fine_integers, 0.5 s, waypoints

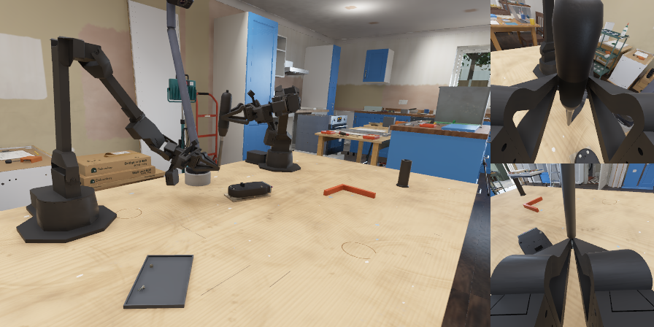R 212 -105 117, 79 51 -35, 53 -84 -4, 1. L 240 -96 276, -67 -70 -24, -74 67 8, 32. Camera 836 -689 337, -64 74 -23, 75 66 4
21229,-10468,11717,-22416,-6153,-15441,138,24009,-9579,27553,7955,-16684,5147,3198

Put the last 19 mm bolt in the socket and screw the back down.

21215,-10608,11655,-21479,-7590,-14810,0,23097,-9913,27577,6698,-17656,4373,2145
